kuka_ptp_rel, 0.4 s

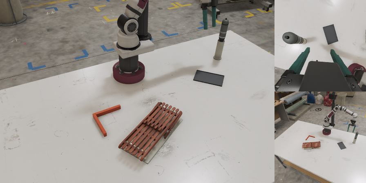R joints -91 29 84 -44 83 55, 76 436 223, 33 -3 -94, 32 -94 14, 72. Camera 1057 -483 827, -69 35 -63, 45 89 0

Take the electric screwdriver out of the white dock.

PTP_REL {A1 -8.23, A2 3.59, A3 1.64, A4 -5.16, A5 -14.95, A6 12.01}
